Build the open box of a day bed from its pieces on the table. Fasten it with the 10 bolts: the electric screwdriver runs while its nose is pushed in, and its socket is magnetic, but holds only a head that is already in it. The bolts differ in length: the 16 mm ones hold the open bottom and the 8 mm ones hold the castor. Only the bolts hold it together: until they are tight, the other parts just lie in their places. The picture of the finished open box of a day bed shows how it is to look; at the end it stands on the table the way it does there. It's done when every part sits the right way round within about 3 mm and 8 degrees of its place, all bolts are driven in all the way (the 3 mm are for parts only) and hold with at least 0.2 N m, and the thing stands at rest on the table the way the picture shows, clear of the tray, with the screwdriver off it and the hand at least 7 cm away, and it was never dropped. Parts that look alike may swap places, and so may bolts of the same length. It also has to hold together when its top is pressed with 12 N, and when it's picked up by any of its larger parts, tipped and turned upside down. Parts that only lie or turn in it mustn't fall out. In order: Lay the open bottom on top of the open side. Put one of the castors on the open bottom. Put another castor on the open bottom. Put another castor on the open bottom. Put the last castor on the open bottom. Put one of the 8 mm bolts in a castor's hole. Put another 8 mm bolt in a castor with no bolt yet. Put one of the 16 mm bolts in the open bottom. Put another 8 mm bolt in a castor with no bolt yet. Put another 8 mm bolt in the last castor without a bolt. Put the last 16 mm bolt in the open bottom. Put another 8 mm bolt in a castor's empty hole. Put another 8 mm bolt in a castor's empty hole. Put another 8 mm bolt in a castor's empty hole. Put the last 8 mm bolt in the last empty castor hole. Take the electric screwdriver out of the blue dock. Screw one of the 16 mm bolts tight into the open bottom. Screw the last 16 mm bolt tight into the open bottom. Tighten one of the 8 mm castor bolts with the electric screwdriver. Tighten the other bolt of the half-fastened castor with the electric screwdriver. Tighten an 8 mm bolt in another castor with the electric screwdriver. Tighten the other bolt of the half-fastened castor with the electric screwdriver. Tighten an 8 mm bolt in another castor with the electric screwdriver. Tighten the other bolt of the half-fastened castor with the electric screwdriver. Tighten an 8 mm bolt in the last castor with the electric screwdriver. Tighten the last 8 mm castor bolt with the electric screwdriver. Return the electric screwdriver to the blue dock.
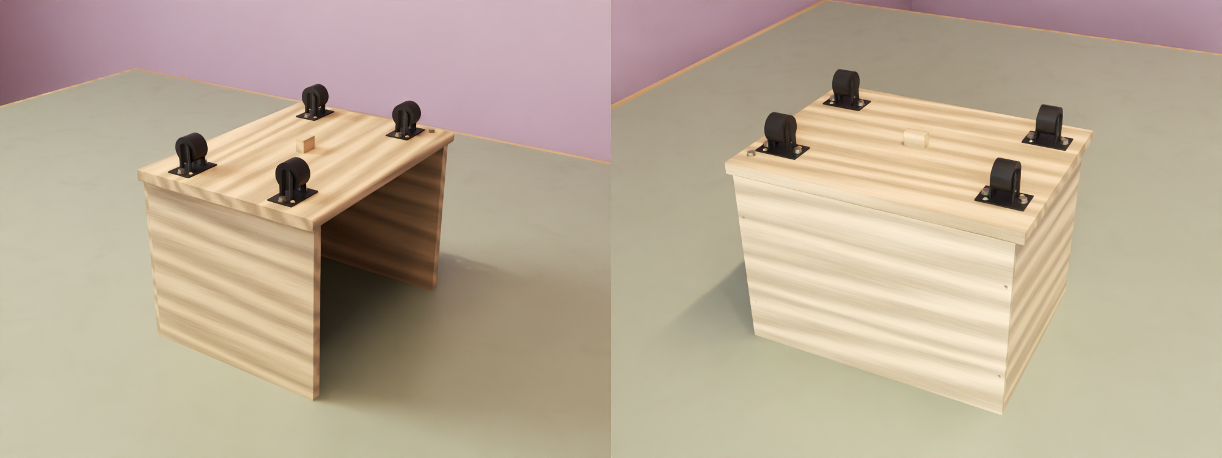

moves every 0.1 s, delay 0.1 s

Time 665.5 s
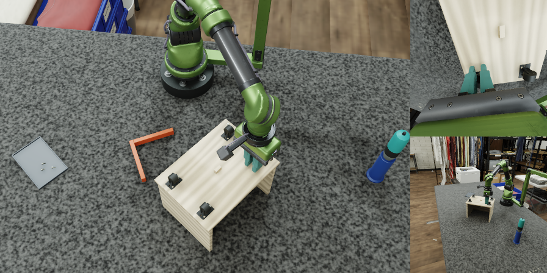C558 R526732376501600500429501571013e491654443

R493482495501504500500
R487481492502509500500
R479484489503515500500
R473489487505520500500
R466495485506525499500
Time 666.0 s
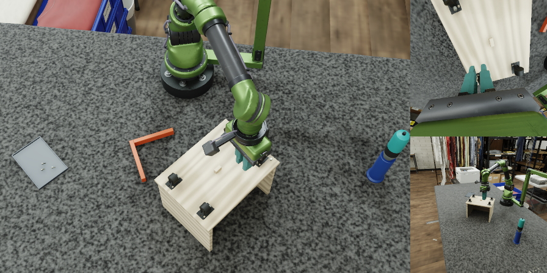C558 R519723372502600503442498582013e490655442

R463498485506528499500
R461500487506530500500
R460499489507530500500
R460500490507530500500
R461501490507530501513
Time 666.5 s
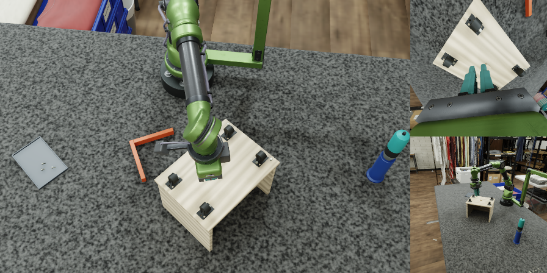C558 R498721365507599514492487599013e485659435

R460500492507529501500
R459500493507529501500
R459503496507530501500
R458507498507530502500
R458511500508529502500
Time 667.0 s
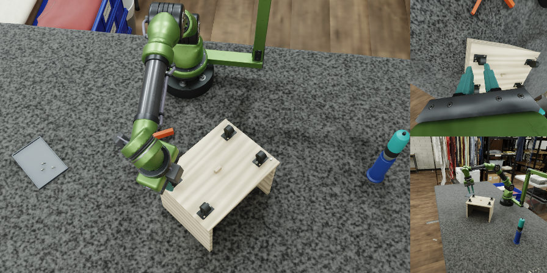C558 R476722361515597520545475585026e478665427

R458515502508529501500
R458517504508529501500
R459517505508529502500
R460517507508529502500
R458518509509529502500
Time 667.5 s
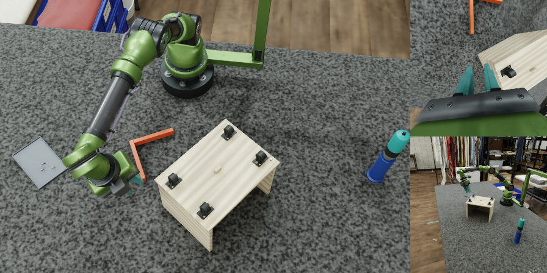C558 R454731363525594524583466545026e468672422

R458519511509529502500
R459520512509529502500
R460519514509529501500
R460518516510528501500
R461518517510528502500
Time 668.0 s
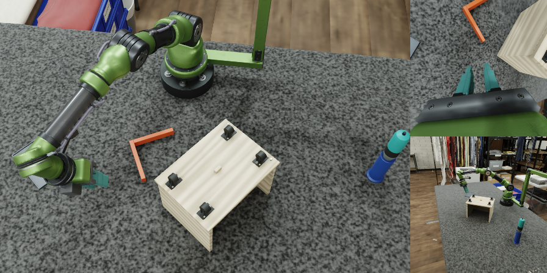C558 R431741370536590523593466489026e456680420

R462519518511528502500
R464519520511528501500
R466519522511528501500
R468519524511528501500
R469519525512528501500
